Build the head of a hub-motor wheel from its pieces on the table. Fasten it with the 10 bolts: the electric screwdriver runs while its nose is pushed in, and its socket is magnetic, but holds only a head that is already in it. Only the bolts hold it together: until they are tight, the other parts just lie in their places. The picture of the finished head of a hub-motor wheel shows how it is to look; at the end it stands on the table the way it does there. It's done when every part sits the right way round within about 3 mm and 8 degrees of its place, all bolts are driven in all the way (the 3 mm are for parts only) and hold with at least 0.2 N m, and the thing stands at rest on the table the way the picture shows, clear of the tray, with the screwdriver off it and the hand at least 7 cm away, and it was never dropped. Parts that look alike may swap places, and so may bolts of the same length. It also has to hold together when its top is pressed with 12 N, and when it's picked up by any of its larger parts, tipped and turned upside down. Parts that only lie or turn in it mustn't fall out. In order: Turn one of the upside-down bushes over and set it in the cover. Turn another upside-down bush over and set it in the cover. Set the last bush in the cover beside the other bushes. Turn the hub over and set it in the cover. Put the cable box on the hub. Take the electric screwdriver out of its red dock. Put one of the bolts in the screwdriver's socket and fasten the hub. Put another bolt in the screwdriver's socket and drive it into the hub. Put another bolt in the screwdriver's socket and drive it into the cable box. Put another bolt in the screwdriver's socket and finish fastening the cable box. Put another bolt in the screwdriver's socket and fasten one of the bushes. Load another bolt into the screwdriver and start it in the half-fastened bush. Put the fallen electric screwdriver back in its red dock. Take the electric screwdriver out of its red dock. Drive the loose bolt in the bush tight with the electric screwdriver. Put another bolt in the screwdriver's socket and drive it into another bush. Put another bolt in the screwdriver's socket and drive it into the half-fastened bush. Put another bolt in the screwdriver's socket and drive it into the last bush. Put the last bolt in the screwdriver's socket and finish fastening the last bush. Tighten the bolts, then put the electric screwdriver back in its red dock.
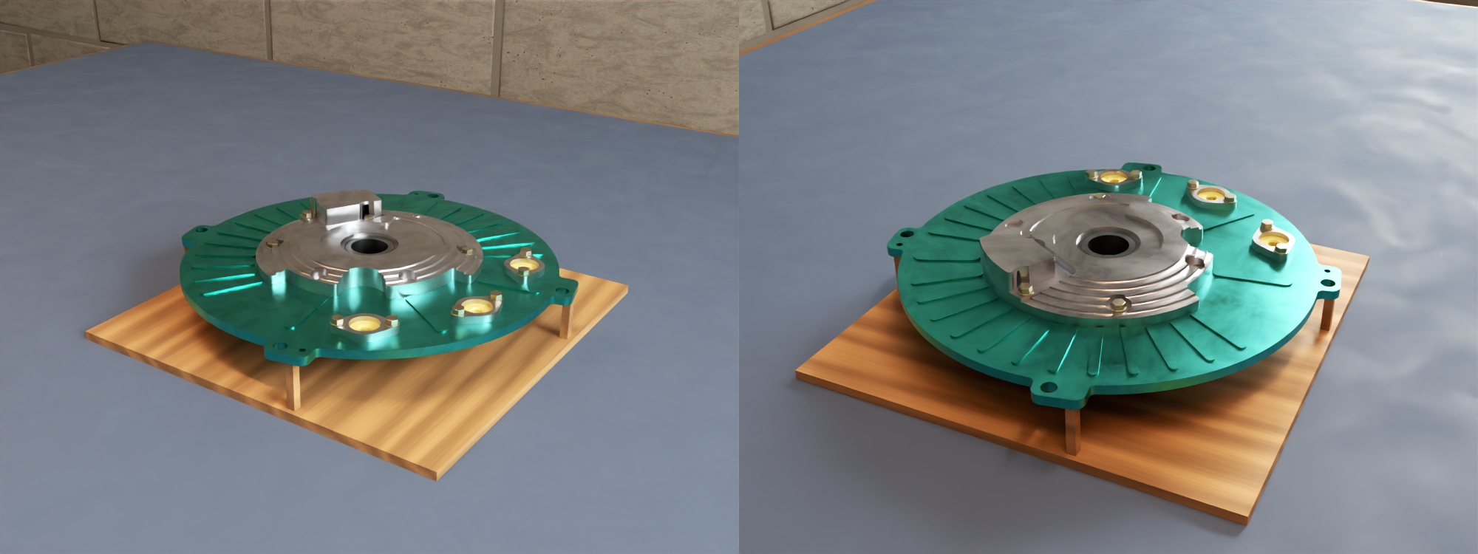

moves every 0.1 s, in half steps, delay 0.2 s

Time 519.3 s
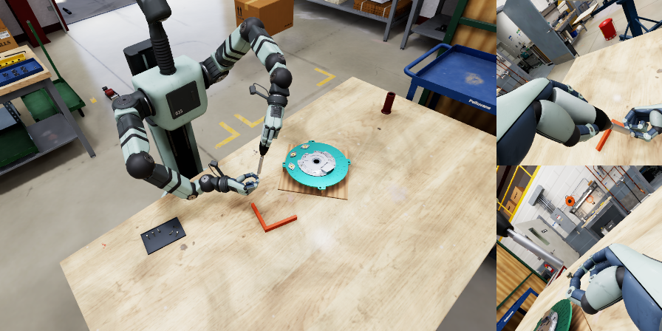C546 R493713437589484542543501410000t515533591i516544592m506538553r491536547e394681429 L500671440475596487503514599027t512481604i519441605m505441605r492464547e493621540

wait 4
L499500502502502501500
L499504502504504501500
L497510501504504501500
L495510503502504501500
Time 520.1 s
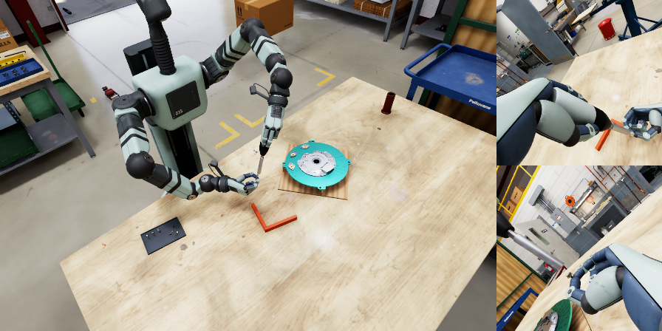C546 R493713437589484542543501410000t515533591i516544592m506538553r491536547e394681429 L501672440474596489504513599027t512481604i519441605m505441605r492464547e493622539

L495508503
L497506503
L497502503
L495498503t504470489
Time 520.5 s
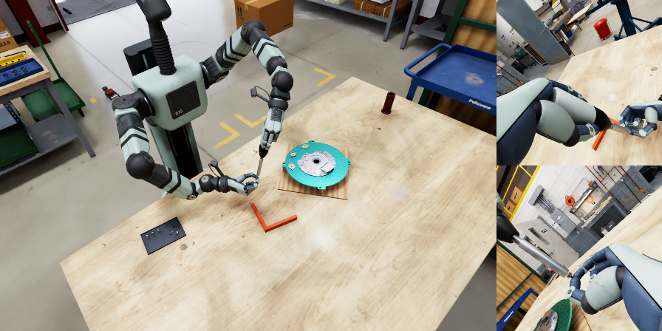C546 R493713437589484542543501410000t515533591i516544592m506538553r491536547e394681429 L500674440473596490506512599027t512481604i519441605m505442605r492464547e494623538

hold
L496496501
L496496501
L496496501
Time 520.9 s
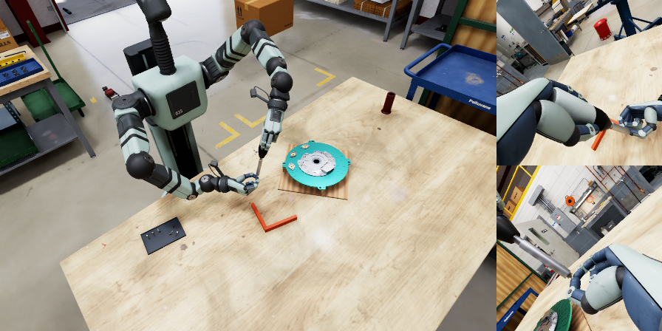C546 R492713437589484542543501410000t515533591i516544592m506538553r491536547e394681429 L500674440473596490506512599027t513481604i519441605m505442605r492464547e494623538

L493496502502498501500
L489496501505492497500
L488496498506488496500
L488496498506486494500
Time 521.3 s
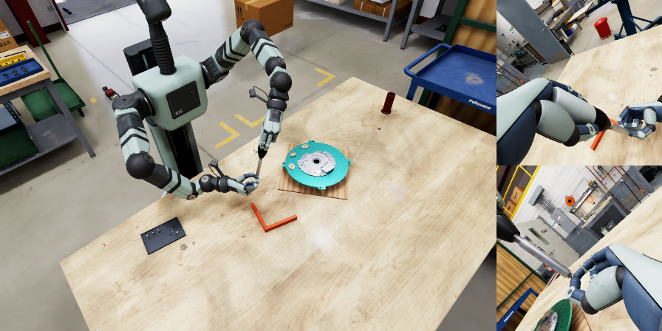C546 R493713437589484542543501410000t515533591i516544592m506538553r491536547e394681429 L499674439474596491504510599027t512481604i519441605m505442605r492464547e493623538

L488498498504488493500
L490496499504488493500
Rt500510495 L490494499506486494500
L490496499506486494500
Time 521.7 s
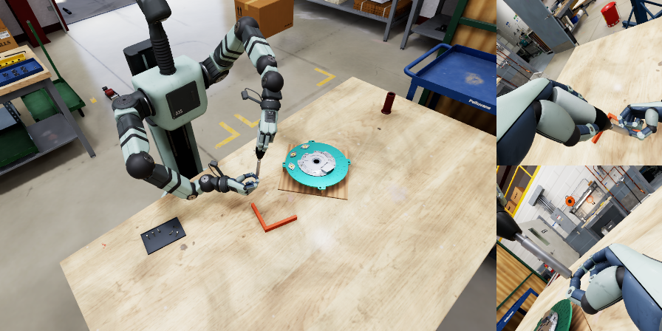C546 R492713437589484542543501410000t515533591i516544592m506538553r491536547e394681429 L496674438480598493494506600027t513481604i519441605m505442605r492464547e486618536

L492496499504490495500
hold
L499494504500498500500
hold
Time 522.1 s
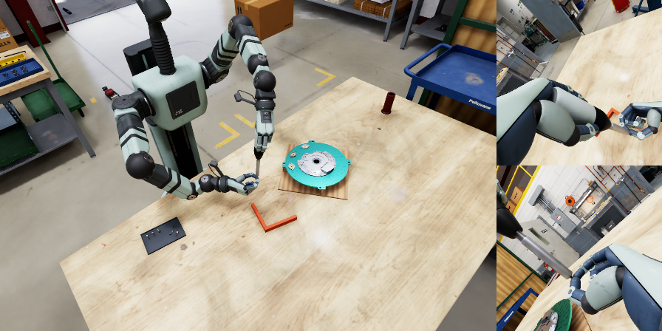C546 R492713437589484542543501410000t515533590i516544592m506538553r491536547e394681429 L495674438484599495487503599027t513481604i519441605m505441605r492464547e482616535

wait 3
Rt500506497i502492494
Rt500501500i500498499
Rt500499500i500501500
Lt503471489
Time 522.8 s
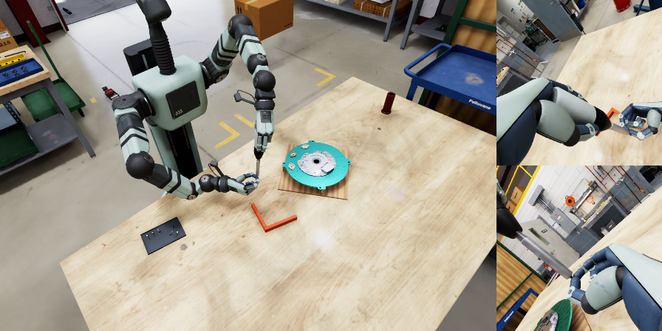C546 R492713437589484542543501410000t515533590i516544592m506538553r491536547e394681429 L495674438484599495486503599027t513481604i519441605m505441605r492464547e482616535

Rt500499500i500502500 L499496502
Rt500498500
Rt500496500i499504500
Rt500493500i499508500m500499504r500499503
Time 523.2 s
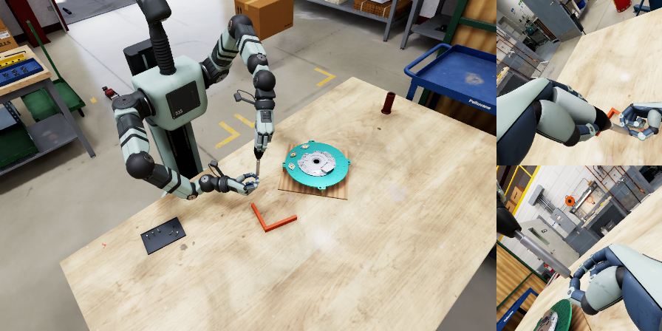C546 R492713437589484542543501410000t515532591i516545592m506538553r491536547e394681429 L495674438484599495486503599027t513481604i519441605m505441605r492464547e482616535

Rm500500505r500498505
Rm500500505r500498506
Rm500500505
Rr500500503
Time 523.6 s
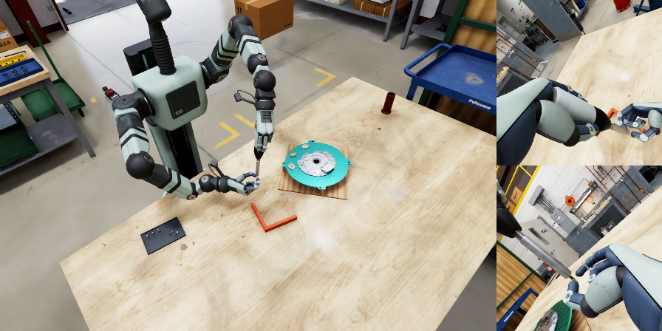C546 R492713437589484542543501410006t515526591i515552592m506538556r491535550e394681429 L495674438484599495486503599027t513481604i519441605m505441605r492464547e482616535

Rm500499503r500500502
Rm500499502
Rr500500501
hold
hold
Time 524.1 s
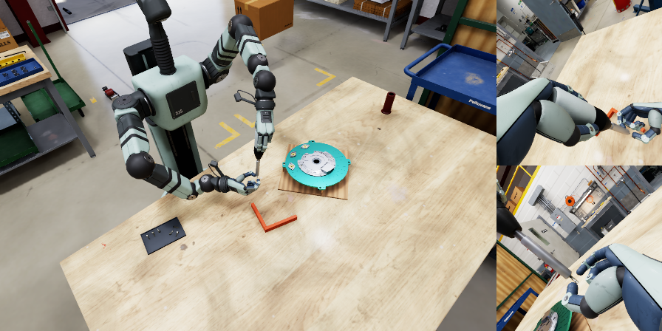C546 R492713437589484542543501410008t515525591i515554592m506537562r491534555e394681429 L495674438484599495486503599027t513481604i519441605m505441605r492464547e482616535

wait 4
Lt502471489
hold
hold
hold
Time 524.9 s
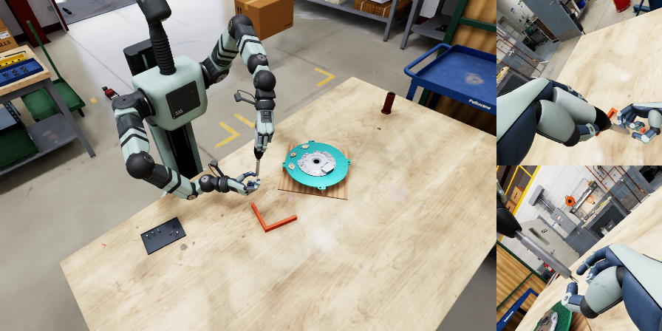C546 R492713437589484542543501410007t515525591i515554592m506536562r491534555e394681429 L495674438484599495486503599027t512481604i519441605m505441605r492464547e482616535

hold
hold
hold
hold
hold
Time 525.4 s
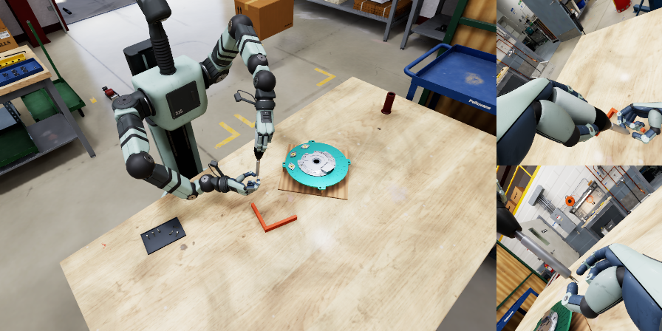C546 R492713437589484542543501410007t515525591i515554592m506536562r491534555e394681429 L495674438484599495486503599027t512481604i519441605m505441605r492464547e482616535

hold
hold
hold
Lt503471489
hold
hold
hold
hold
hold
Lt504471489
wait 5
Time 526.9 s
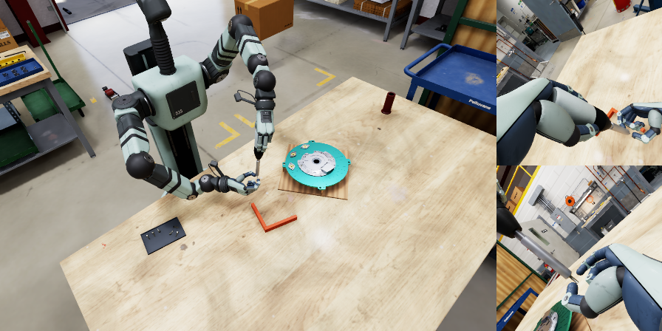C546 R492713437589484542543501410007t515525591i515554592m506536562r491534555e394681429 L495674438484599495486503599027t512481604i519441605m505441605r492464547e482616535

hold
hold
hold
hold
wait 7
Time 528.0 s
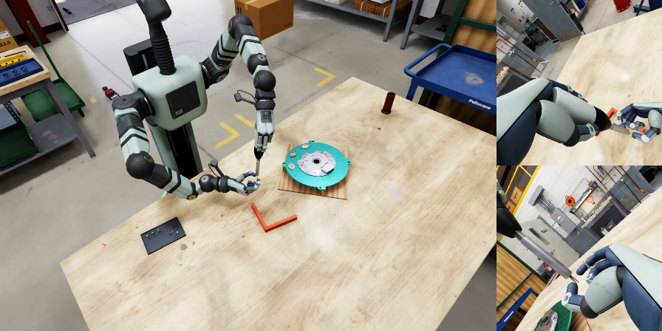C546 R492713437589484542543501410007t515525591i515554592m506536562r491534555e394681429 L495674438484599495486503599027t512481604i519441605m505441605r492464547e482616535

hold
hold
Lt503471489
hold
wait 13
